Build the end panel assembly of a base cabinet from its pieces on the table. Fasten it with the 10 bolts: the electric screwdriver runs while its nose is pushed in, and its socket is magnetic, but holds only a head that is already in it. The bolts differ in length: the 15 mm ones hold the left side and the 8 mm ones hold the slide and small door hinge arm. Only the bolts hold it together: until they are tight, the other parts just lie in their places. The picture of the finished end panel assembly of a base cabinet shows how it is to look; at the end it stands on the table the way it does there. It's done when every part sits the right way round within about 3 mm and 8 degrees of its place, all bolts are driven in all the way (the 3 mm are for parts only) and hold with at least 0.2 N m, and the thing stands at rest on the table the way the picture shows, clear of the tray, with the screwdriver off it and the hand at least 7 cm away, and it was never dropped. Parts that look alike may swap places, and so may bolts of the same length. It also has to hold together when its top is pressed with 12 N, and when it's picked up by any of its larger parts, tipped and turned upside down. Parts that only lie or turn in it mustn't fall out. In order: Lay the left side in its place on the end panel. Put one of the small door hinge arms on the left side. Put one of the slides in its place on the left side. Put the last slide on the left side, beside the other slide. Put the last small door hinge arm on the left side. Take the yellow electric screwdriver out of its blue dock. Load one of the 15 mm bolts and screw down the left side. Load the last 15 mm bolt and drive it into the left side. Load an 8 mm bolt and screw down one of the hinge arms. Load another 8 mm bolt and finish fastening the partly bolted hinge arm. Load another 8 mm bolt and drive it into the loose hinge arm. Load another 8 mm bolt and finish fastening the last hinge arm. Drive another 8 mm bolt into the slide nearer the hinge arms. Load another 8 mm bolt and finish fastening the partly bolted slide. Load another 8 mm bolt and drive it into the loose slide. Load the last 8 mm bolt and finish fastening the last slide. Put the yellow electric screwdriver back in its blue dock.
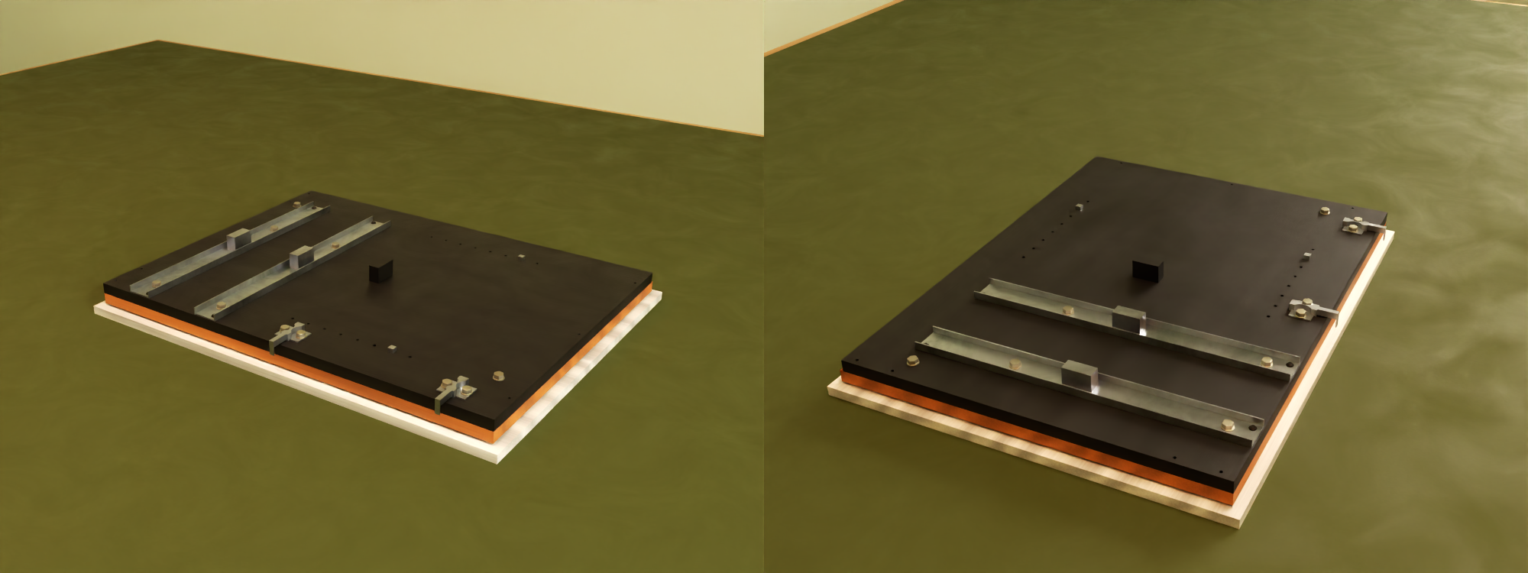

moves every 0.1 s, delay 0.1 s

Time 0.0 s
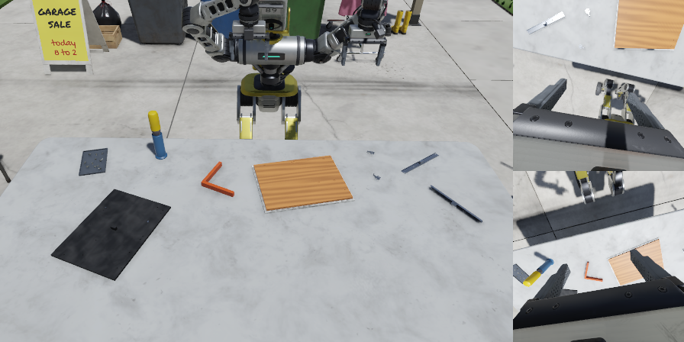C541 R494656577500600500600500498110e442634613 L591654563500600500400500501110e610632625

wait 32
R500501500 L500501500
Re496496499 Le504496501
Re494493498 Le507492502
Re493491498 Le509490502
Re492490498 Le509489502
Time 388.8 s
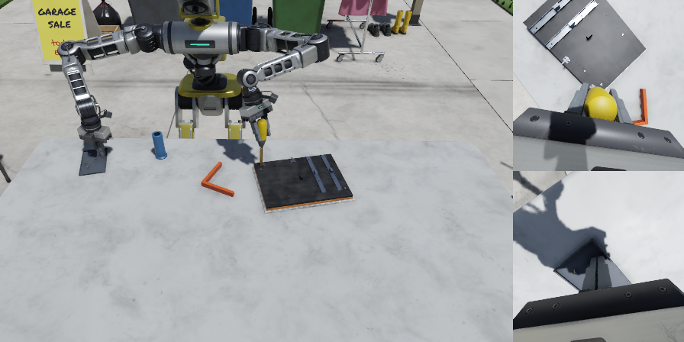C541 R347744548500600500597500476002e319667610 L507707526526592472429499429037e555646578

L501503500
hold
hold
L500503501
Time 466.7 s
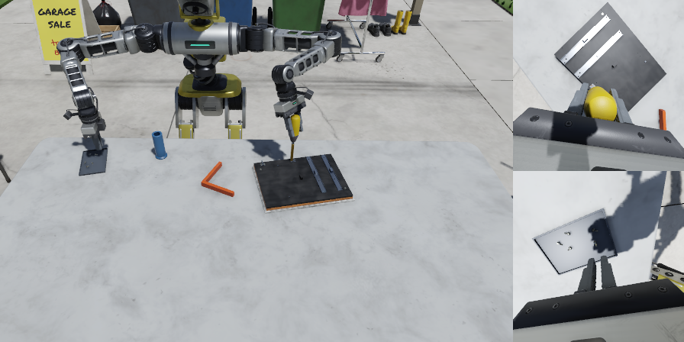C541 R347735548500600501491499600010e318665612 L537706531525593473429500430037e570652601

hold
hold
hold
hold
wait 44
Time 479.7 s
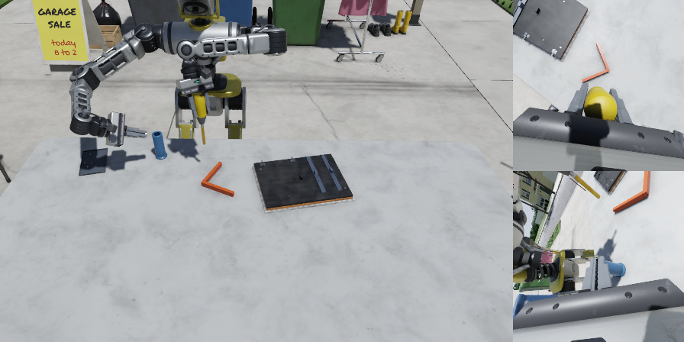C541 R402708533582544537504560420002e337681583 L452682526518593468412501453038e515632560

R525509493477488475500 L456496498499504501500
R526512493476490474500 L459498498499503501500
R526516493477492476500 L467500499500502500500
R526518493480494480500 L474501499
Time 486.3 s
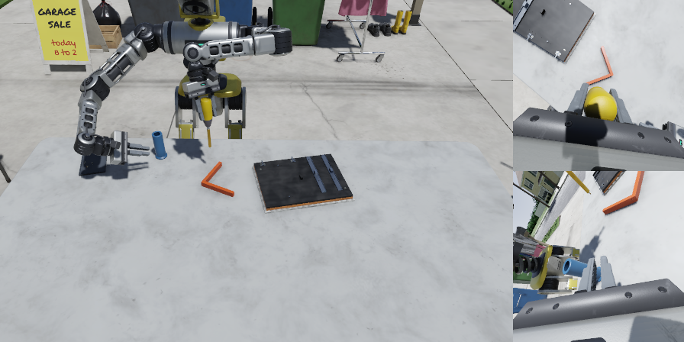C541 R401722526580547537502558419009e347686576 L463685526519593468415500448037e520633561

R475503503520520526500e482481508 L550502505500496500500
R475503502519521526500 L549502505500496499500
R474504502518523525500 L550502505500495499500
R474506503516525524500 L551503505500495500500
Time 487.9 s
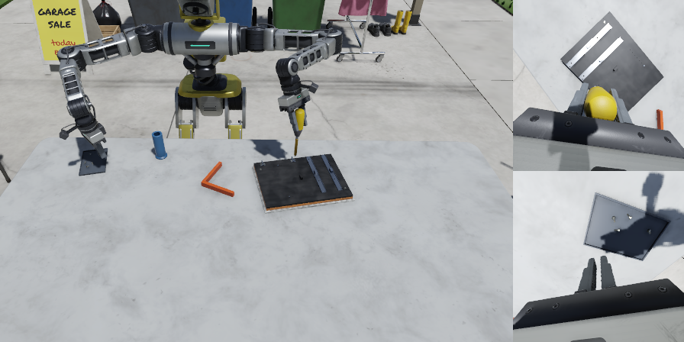C541 R354732531508600504436502577009e325665595 L540700532526593474429500430037e571651603

R477508504498514506500
R481506503499505503500
R487504503
R494502502500500500500
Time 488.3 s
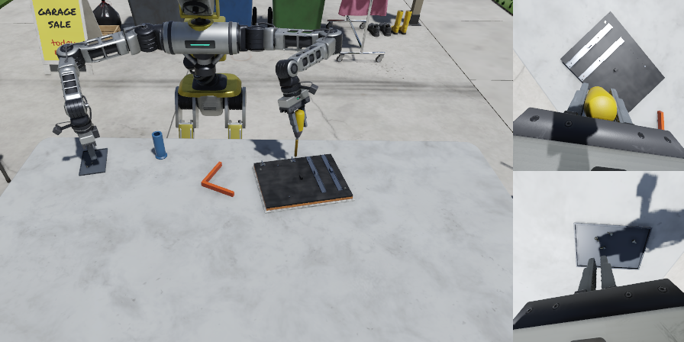C541 R345735533500600500451500587009e322665599 L540701532526593474429500429037e571650603

hold
R499500500
hold
hold
hold
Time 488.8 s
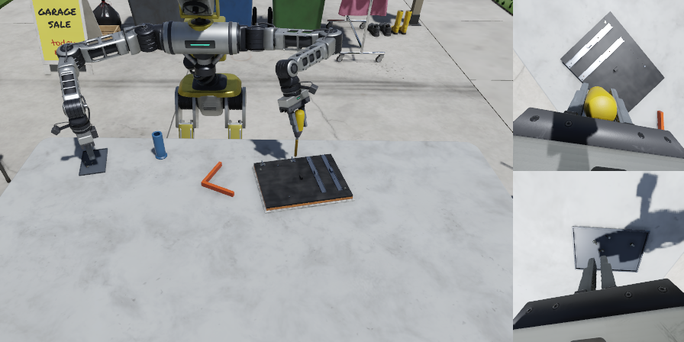C541 R344735533500600500452500587009e322665600 L540701532526593474429500429037e571650603

hold
hold
hold
hold
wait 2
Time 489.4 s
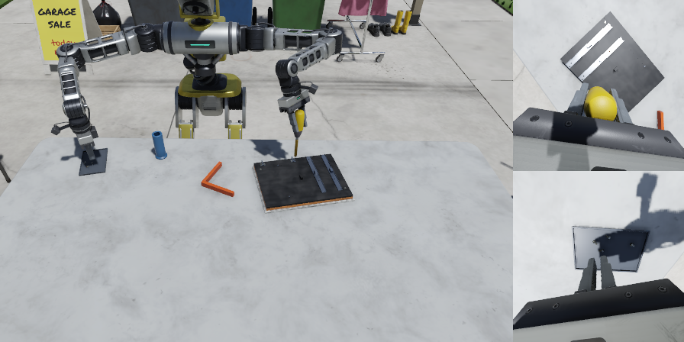C541 R344735533500600500452500587009e322665600 L540701532526593474429500429037e571650603

hold
hold
hold
hold
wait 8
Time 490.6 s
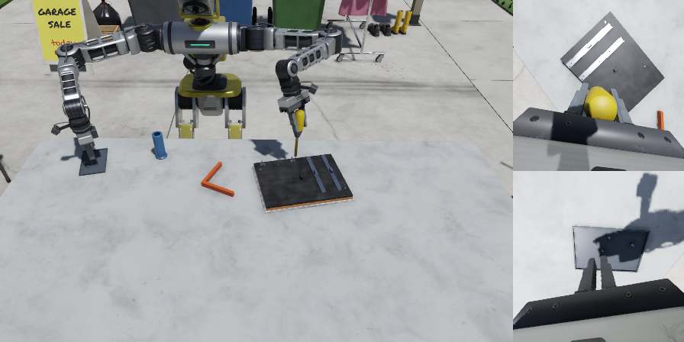C541 R344735533500600500452500587009e322665600 L540701532526593474429500429037e571650603

hold
hold
hold
hold
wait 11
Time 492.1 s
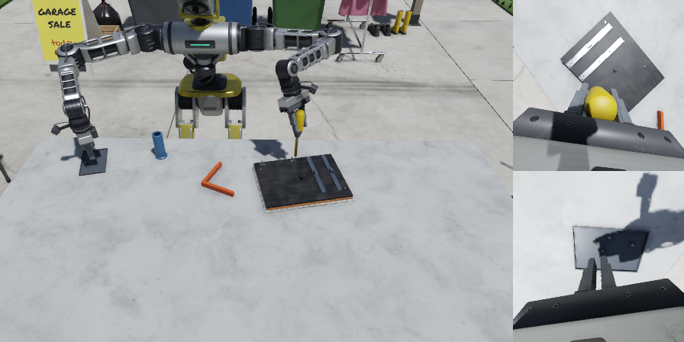C541 R344735533500600500452500587009e322665600 L540701532526593474429500429037e571650603

hold
hold
hold
hold
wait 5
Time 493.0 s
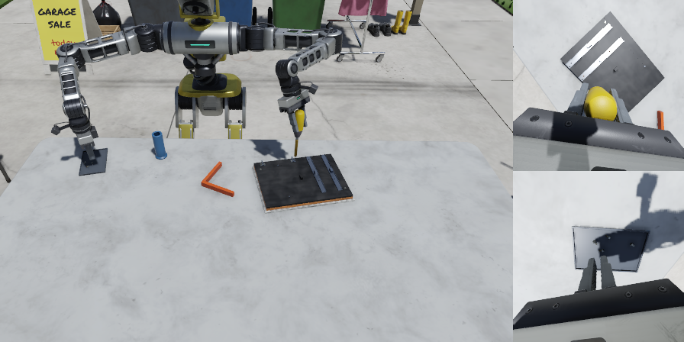C541 R344735533500600500452500587009e322665600 L540701532526593474429500429037e571650603

hold
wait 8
L500500500
L500501500
L500504500
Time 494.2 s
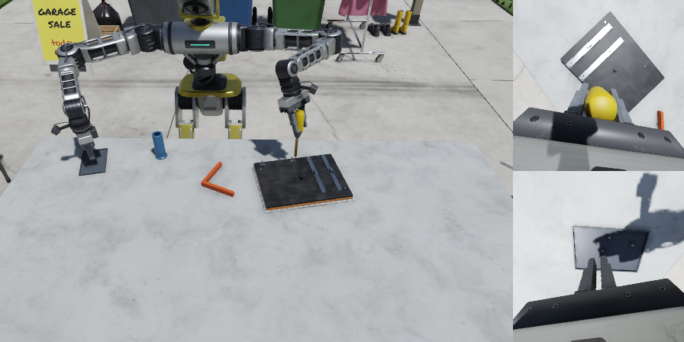C541 R344735533500600500452500587009e322665600 L540701532526593474429500429037e571650603

L499506500
L499505500
L499503500
hold
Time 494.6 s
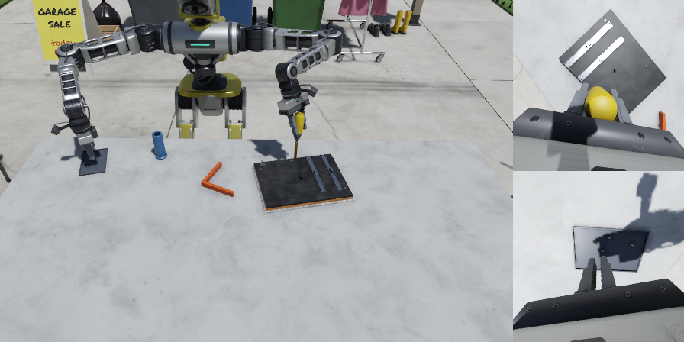C541 R344735533500600500452500587009e322665600 L540703531526593474429500429037e571651603

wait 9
L500500501
L499501501
L499503501
L500502500
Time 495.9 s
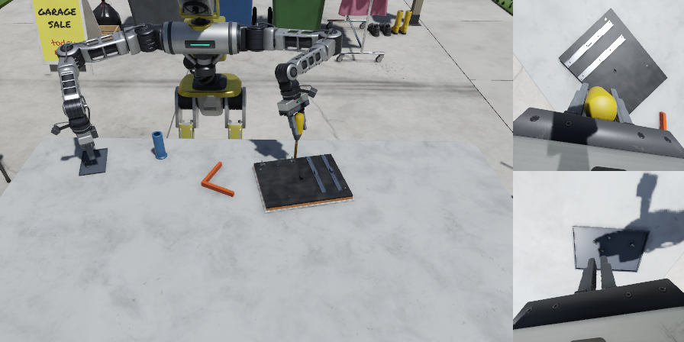C541 R344735533500600500452500587009e322665600 L540704532526593474430500429037e571651603

L500501500
L500500500
hold
hold
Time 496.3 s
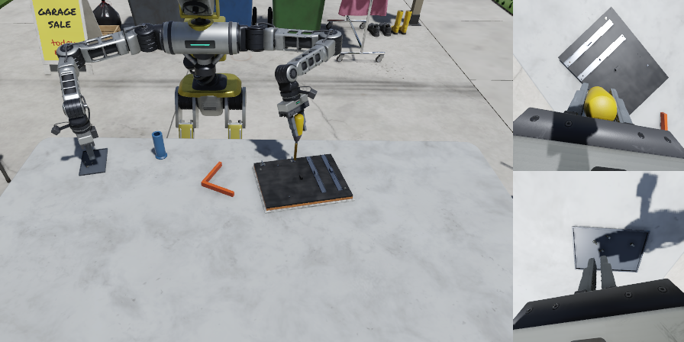C541 R344735533500600500452500587009e322665600 L540705532526593474429500429037e571651603

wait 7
L500500501
L501501501
L502500501
L504499499
L502499500
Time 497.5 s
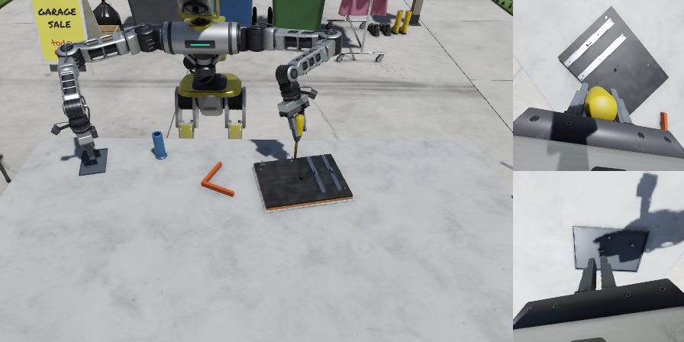C541 R344735533500600500452500587009e322665600 L541705532525593474429499429037e571652603

L500500502
L498500503
L497500504
L498500501
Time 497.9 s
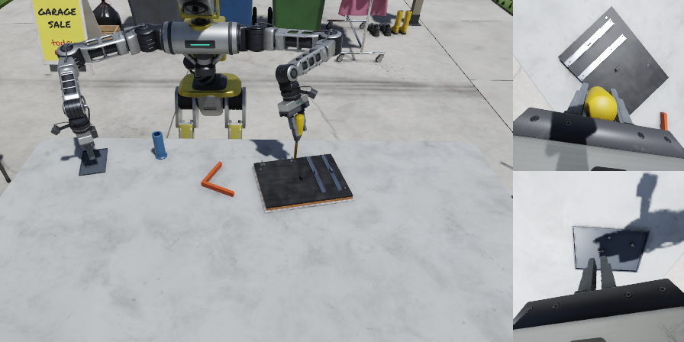C541 R344735533500600500452500587009e322665600 L540705532526593473430499429037e571652604

L499500499
L500500497
L501500496
L501500498
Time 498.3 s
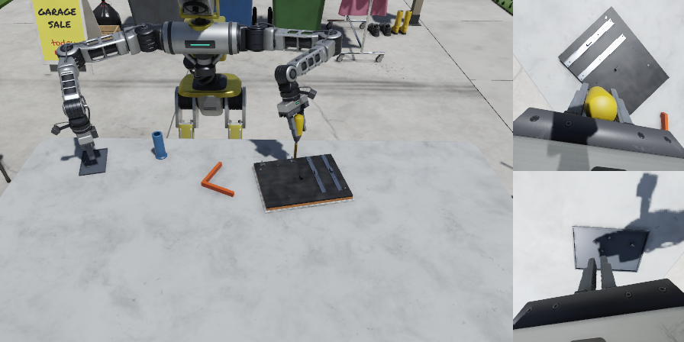C541 R344735533500600500452500587009e322665600 L540706532526593474430500429037e571652603

L501500501
L502500503
L503500504
L501500502
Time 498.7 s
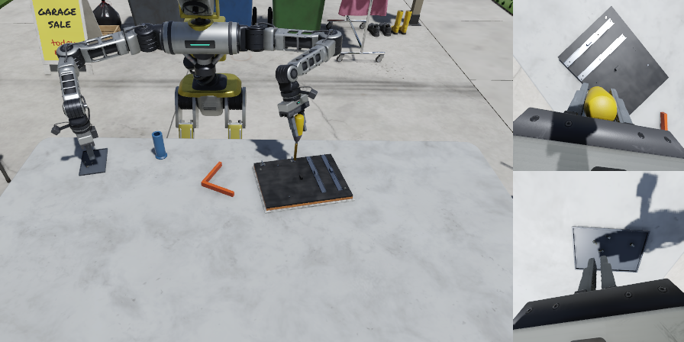C541 R344735533500600500452500587009e322665600 L540706532525593473429499429037e571652603

L499501499
hold
hold
hold
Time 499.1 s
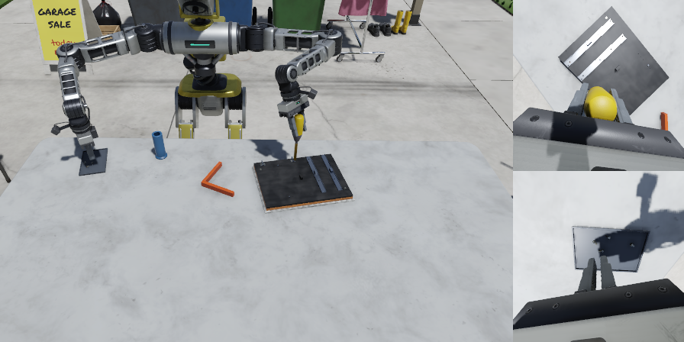C541 R344735533500600500452500587009e322665600 L540706532526593474429500429037e571652603

L500501500
hold
hold
hold
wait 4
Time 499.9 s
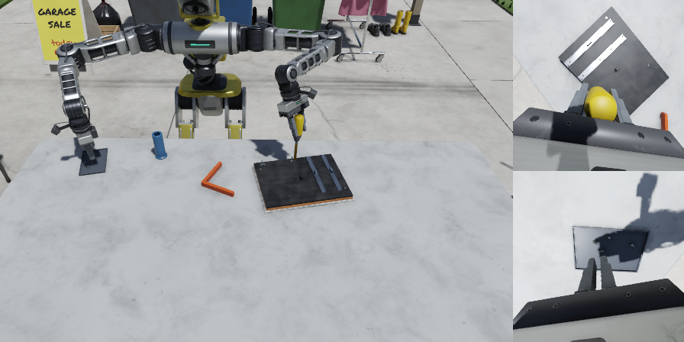C541 R344735533500600500452500587009e322665600 L540706532526593474429500429037e571652603

hold
R499502499500499500500
R497505499500497500500
R493509498500494500500 L500502500
R491512496500492500500 L500504501
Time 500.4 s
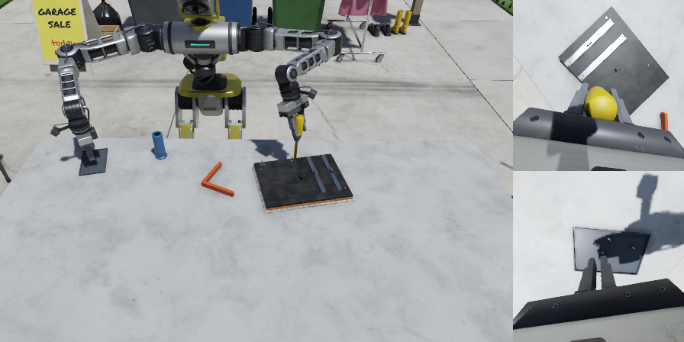C541 R342737532500600500447500585009e322665599 L540706532526593474429500429037e571652603

R492513496500492500500 L500505501
R495512497500494500500
R498509499 L500504500
R501507500500499500500
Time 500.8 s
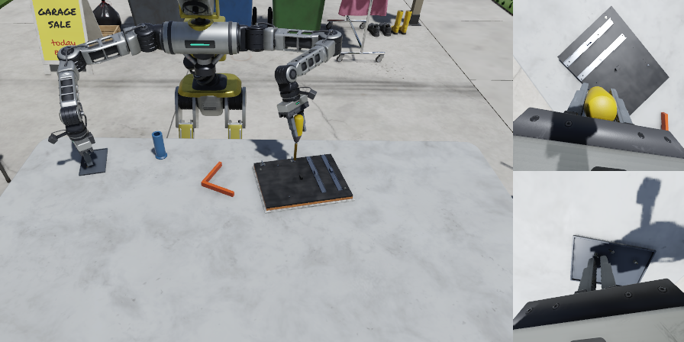C541 R340742531500600500440500580009e323667598 L540706532526593473429500429037e571652603

R502505501 L501504501
R503502502
R503500502
L501504501
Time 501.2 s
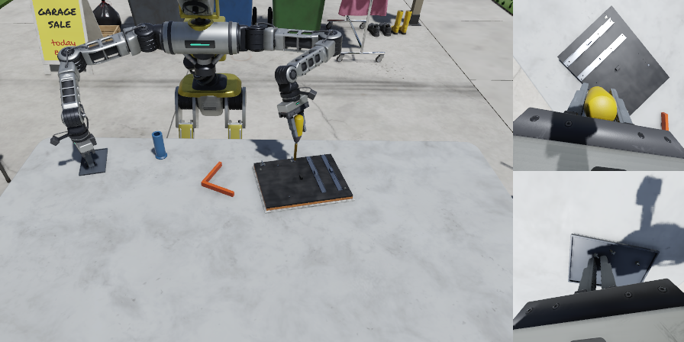C541 R341744532500600500440500580009e323667598 L540706532526593473429499429037e571652603

R500500501
R500500501500500500503
R501499500500500500503
R501499499500500500495
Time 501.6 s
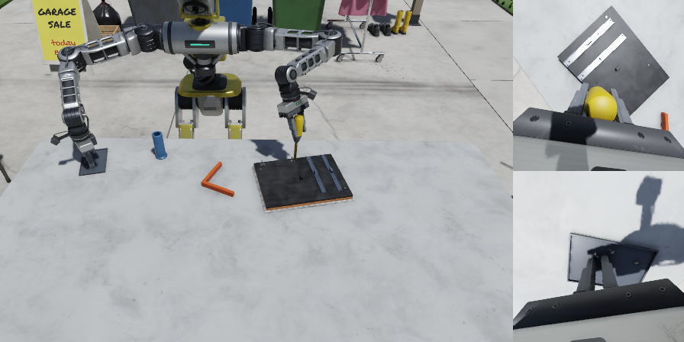C541 R341744532500600500440500580012e323667599 L540706532526593473429499429037e571652603

hold
R500500500
R499500500 L501504501
R499500499
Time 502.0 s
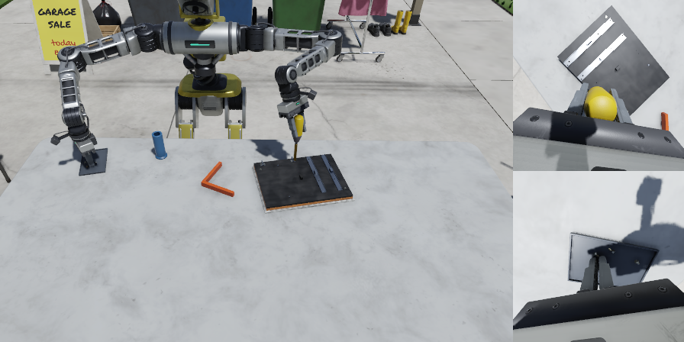C541 R341743532500600500440500580005e323667598 L540707532526593473429499429037e571652603

R498500498
R498501498
R498501498 L501503500
R498501497
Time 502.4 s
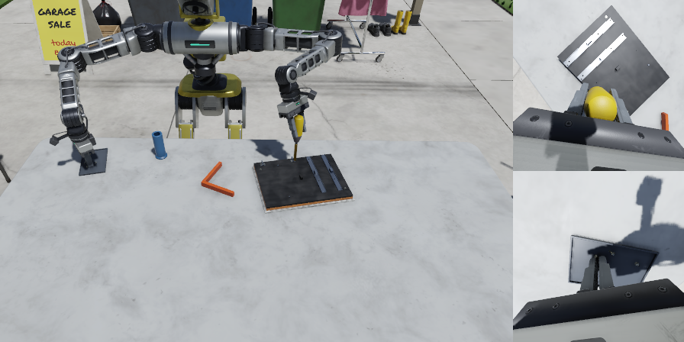C541 R340744531500600500440500580005e323667598 L540707532526593473429499429037e571652603

R499501498
R500501499
R500501499 L501503501
hold
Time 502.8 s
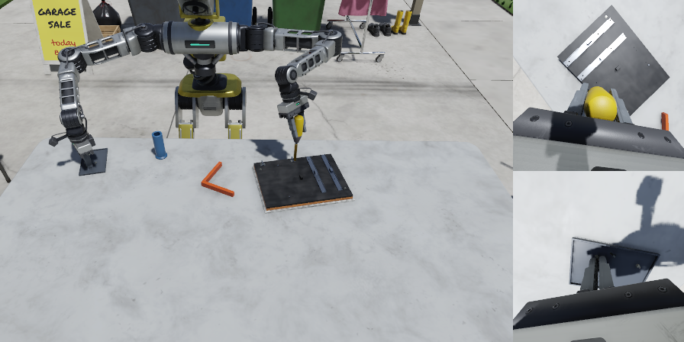C541 R340744531500600500440500580005e324668597 L540707532526593473429499429037e571652603

hold
hold
R500500500500500500495
hold
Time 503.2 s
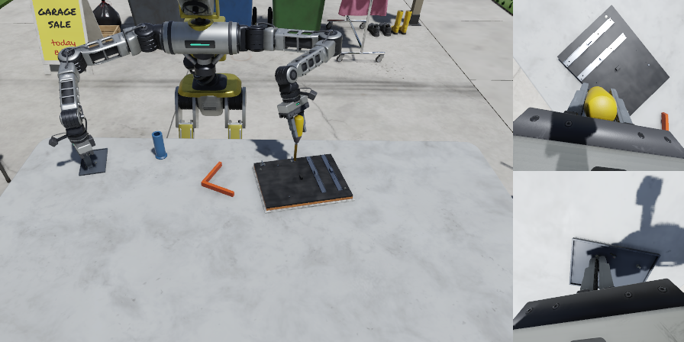C541 R340744531500600500440500580005e324668597 L540707532526593473429499429037e571652603

hold
hold
hold
hold
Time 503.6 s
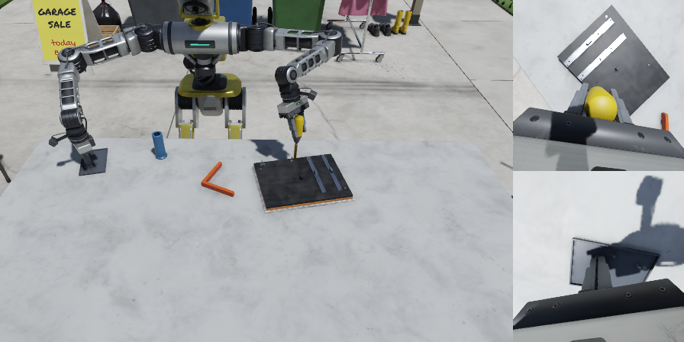C541 R340744531500600500440500580002e324668598 L540707532526593473429499429037e571652603

hold
hold
hold
hold
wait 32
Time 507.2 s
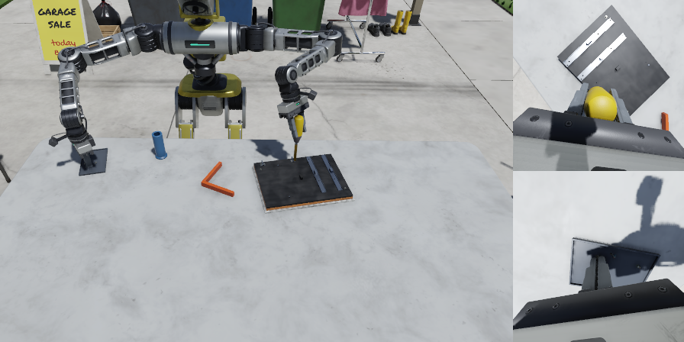C541 R340744531500600500440500580002e324668598 L540707532526593473429499429037e571652603

hold
hold
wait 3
R500499500
R501497500 L501502500
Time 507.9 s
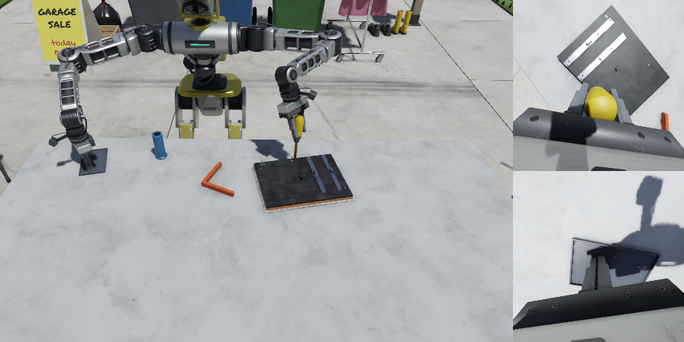C541 R340744531500600500440500580002e324668598 L540707532526593473429499429037e571652603

R502491500500499500500 L501497500
R503484500501497499500 L500491500
R508482500502491496500 L497485500
R516484500503482491500 L493479500
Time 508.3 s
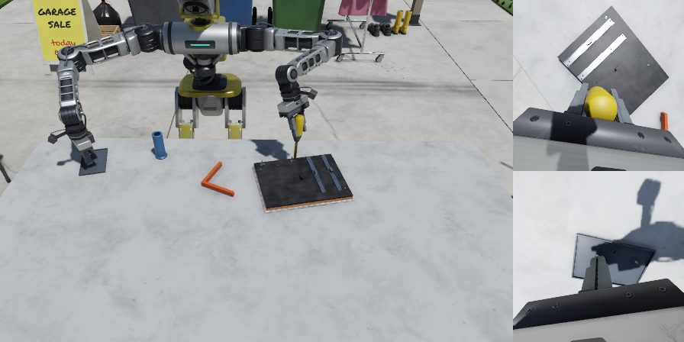C541 R341739531502600501437500577002e323667598 L540705532526593474430500429037e571652603

R524487500503473487500 L481481499500502500500
R530490500502468484500 L467484498500504500500e490487481
R532492499500467482500 L457485497500504500500
R532494498498467481500 L453486497500505500500
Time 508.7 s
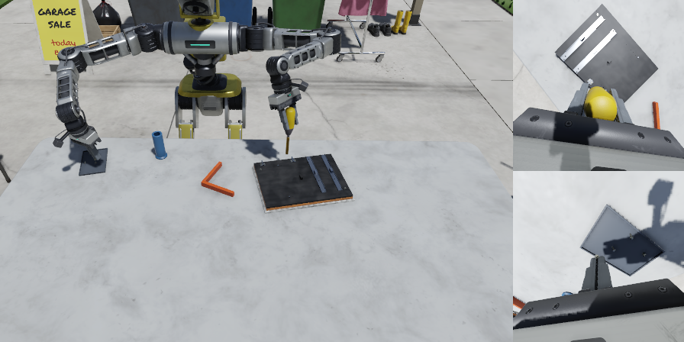C541 R352734531520597509412514545002e325666595 L530697531525593473427500432037e569648598

R532494498496467480500 L448487498500505500500
R533493499495467479500 L443486499500505500500
R532493500493469479500 L444486499500505500500e468482468
R532492500491470478500 L448488498500505501500
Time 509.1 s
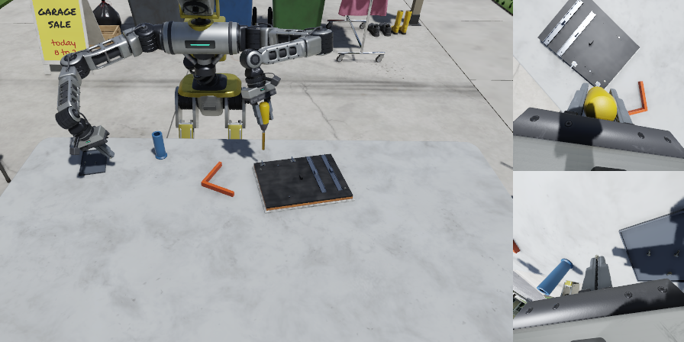C541 R367730530542588520410544498002e328670590 L506691530523593472422501438037e558642583

R532491500488470476500 L450488498499505501500
R533491498486470474500 L450489498500505500500
R533493497485472474500 L450490496500505500500
R534493497484475474500 L452492494500505500500
